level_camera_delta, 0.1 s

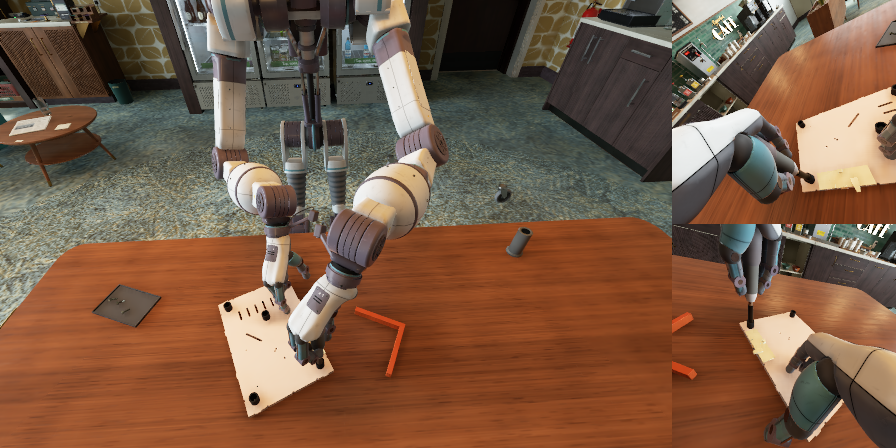R -120 690 475, 29 96 1, -41 13 -90, 61, tips 21 2 153, 21 113 155, 8 54 93. L -44 600 288, 9 100 -3, 68 -4 74, 18, tips 22 -38 152, 34 -80 154, 8 -74 154. Base. Camera 1487, -1 68 73, 100 2 0

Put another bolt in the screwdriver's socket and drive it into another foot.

R500506501500500500500i500500500m500500500 L500503501501500500485t505468487i497523491m501505498 B500500500
